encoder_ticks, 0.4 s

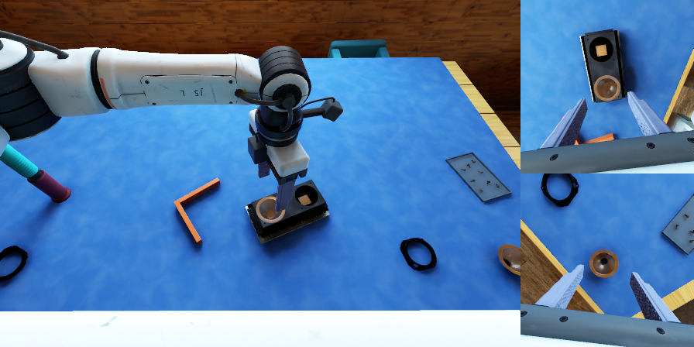R joints 61 98 -86 96 -89 65 -48, 301 -582 100, 0 0 -100, 71 -70 0, 88. L joints 84 8 -94 91 -96 85 16, 411 -26 152, -1 1 -100, -92 -39 1, 77. Torso joints 409. Base. Head 0 56. Camera 141 0 605, 56 0 -83, 0 -100 0
2741,3165,1068,3143,1039,2785,1505,88,3001,2142,978,3084,956,3019,2229,77,409,0,0,2048,2047,2685

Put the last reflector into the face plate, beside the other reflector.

2726,3155,1052,3141,1034,2754,1513,88,3001,2141,978,3084,955,3019,2229,77,409,0,0,2048,2047,2684
